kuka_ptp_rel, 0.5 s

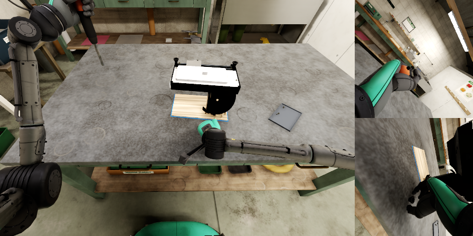R joints 61 45 -89 118 9 -83 54, 455 -142 17, 15 -45 -88, 95 33 0, 20, tips 15 22 124, 15 72 126, 6 43 74, -10 40 66, -22 40 59. L joints 43 18 3 97 59 -43 59, 669 203 440, 46 -89 9, -88 -46 -11, 0, tips 36 -63 103, 20 -36 70, 5 -35 69, -9 -32 63, -22 -32 59. Torso joints 243. Base. Camera 137 -1 531, 64 -1 -77, -1 -100 0

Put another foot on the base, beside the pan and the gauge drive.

R: PTP_REL {A1 0.63, A2 8.13, A3 7.47, A4 5.17, A5 12.45, A6 9.14, A7 -0.77}
R: GRIP(20.1)
R: SET_little({little_x -0.1, little_y 0.0, little_z 0.9})
L: PTP_REL {A1 0.00, A2 -0.03, A3 -0.04, A4 0.04, A5 -0.09, A6 0.00, A7 0.06}
